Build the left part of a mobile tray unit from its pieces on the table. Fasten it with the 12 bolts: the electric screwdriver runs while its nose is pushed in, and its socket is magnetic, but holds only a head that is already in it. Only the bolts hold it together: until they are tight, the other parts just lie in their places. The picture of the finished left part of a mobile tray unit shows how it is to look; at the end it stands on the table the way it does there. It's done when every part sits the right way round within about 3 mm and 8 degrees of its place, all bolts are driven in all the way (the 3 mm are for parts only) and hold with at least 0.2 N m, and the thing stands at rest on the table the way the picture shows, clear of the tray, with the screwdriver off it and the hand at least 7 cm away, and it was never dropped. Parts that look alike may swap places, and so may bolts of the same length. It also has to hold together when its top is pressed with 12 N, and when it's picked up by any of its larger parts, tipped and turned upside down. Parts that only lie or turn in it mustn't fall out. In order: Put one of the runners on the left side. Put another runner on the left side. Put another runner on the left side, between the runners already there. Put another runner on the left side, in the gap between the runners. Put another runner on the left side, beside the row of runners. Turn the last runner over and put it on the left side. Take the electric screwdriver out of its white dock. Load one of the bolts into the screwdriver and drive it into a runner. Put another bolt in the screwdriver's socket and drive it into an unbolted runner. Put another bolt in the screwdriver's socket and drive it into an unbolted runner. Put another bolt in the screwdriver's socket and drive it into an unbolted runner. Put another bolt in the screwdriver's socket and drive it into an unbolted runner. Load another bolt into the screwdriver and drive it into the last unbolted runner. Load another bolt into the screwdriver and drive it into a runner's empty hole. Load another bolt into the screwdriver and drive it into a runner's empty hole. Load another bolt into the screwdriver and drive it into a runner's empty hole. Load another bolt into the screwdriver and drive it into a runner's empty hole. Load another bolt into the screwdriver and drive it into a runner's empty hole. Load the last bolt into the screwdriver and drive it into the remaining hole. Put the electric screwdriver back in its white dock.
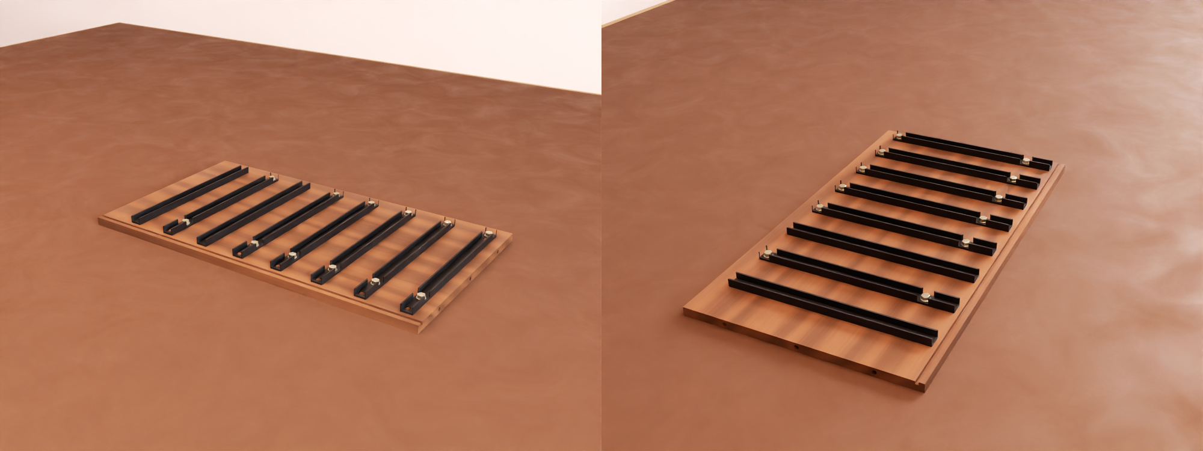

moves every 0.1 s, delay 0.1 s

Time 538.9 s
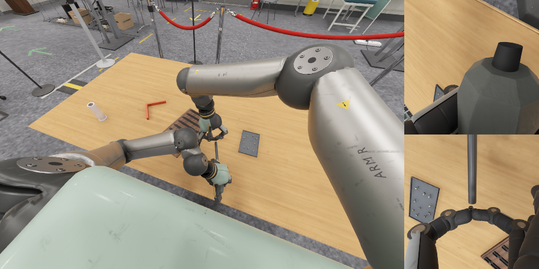C555 R514630328527595483404526491000t500492629i523586641m500506630r477592638e543532294 L527646286557582500418557500000t500499638i523533550m500517577r477533550e422614303 E520555

Li499455470m501474441r501453470
Li499455470m501474441r501453470
Li499455470m501474441r501453470
Li499455470m501474441r501453470
Li499455470m501474441r501453470
Li499455470m501474441r501453470
Li499455470m501474441r501453470
Li499455470m501474441r501453470
Li499455470m501474441r501453470
Li499455470m501474441r501453470
Li499455470m501474441r501453470
Li499455470m501474441r501453470
Li499455470m501474441r501453470
Li499455470m501474441r501453470
Li499455470m501474441r501453470
Li499455470m501474441r501453470
Li499455470m501474441r501453470
Li499455470m501474441r501453470
Li499455470m501474441r501453470
Li499455470m501474441r501453470
Li499455470m501474441r501453470
Li499455470m501474441r501453470
Li499455470m501474441r501453470
Li499455470m501474441r501453470
Li499455470m501474441r501453470
Li499455470m501474441r501453470
Li499455470m501474441r501453470
Li499455470m501474441r501453470
Li499455470m501474441r501453470
Li499455470m501474441r501453470
Li499455470m501474441r501453470
Li499455470m501474441r501453470
Li499455470m501474441r501453470
Lt500484492i499455470m501474441r501453470
Li499455470m501474441r501453470
Li499455470m501474441r501453470
Li499455470m501474441r501453470
Li499455470m501474441r501453470
Lt500485493i499455470m501474441r501453470
Li499455470m501474441r501453470
Li499455470m501474441r501453470
Li499455470m501474441r501453470
Li499455470m501474441r501453470
Li499455470m501474441r501453470
Li499455470m501474441r501453470
Li499455470m501474441r501453470
Li499455470m501474441r501453470
Lt500485494i499455470m501474441r501453470
Li499455470m501474441r501453470
Li499455470m501474441r501453470
Lt500485493i499455470m501474441r501453470
Li499455470m501474441r501453470
Li499455470m501474441r501453470
Li499455470m501474441r501453470
Li499455470m501474441r501453470
Li499455470m501474441r501453470
Li499455470m501474441r501453470
Li499455470m501474441r501453470
Li499455470m501474441r501453470
Li499455470m501474441r501453470
Li499455470m501474441r501453470
Li499455470m501474441r501453470
Lt500484492i499455470m501474441r501453470
Li499455470m501474441r501453470
Li499455470m501474441r501453470
Li499455470m501474441r501453470
Li499455470m501474441r501453470
Li499455470m501474441r501453470
Li499455470m501474441r501453470
Lt500485493i499455470m501474441r501453470
Li499455470m501474441r501453470
Li499455470m501474441r501453470
Li499455470m501474441r501453470
Li499455470m501474441r501453470
Li499455470m501474441r501453470
Li499455470m501474441r501453470
Li499455470m501474441r501453470
Li499455470m501474441r501453470
Li499455470m501474441r501453470
Lt500485494i499455470m501474441r501453470
Li499455470m501474441r501453470
Li499455470m501474441r501453470
Li499455470m501474441r501453470
Li499455470m501474441r501453470
Li499455470m501474441r501453470
Li499455470m501474441r501453470
Lt500484492i499455470m501474441r501453470
Li499455470m501474441r501453470
Li499455470m501474441r501453470
Li499455470m501474441r501453470
Li499455470m501474441r501453470
Li499455470m501474441r501453470
Li499455470m501474441r501453470
Li499455470m501474441r501453470
Li499455470m501474441r501453470
Li499455470m501474441r501453470
Li499455470m501474441r501453470
Li499455470m501474441r501453470
Li499455470m501474441r501453470
Li499455470m501474441r501453470
R501499498500500501500 Li499455470m501474441r501453470
R501499498500501503500 Li499455470m501474441r501453470
R501499499500502506500e515497502 Li499455470m501474441r501453470
R501499499500502510500e524493501 Li499455470m501474441r501453470
